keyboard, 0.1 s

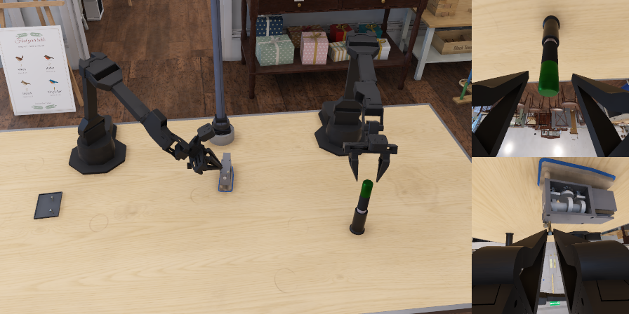R -58 1041 1191, 77 62 16, -21 0 98, 8. L 383 952 1030, -3 87 -49, 100 0 -6, 56. Camera 1152, 0 64 76, 100 0 0

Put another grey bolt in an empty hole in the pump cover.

R> f2 x5
